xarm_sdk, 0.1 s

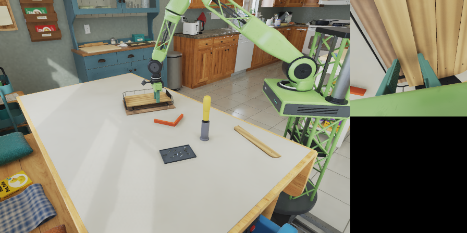R 850 -89 40, 2 -6 -100, 42 -90 7, 44. Base. Camera 574 1183 600, 11 -88 -47, -99 -12 -1
arm.set_servo_cartesian([849.8, -89.3, 39.9, 176.1, 0.4, 25.1])
arm.set_gripper_position(357)
base.move(0.0, 0.0, 0.0)

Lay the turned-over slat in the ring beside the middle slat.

arm.set_servo_cartesian([849.8, -89.3, 36.8, 176.1, 0.4, 25.2])
arm.set_gripper_position(277)
base.move(0.2, -0.1, 0.0)
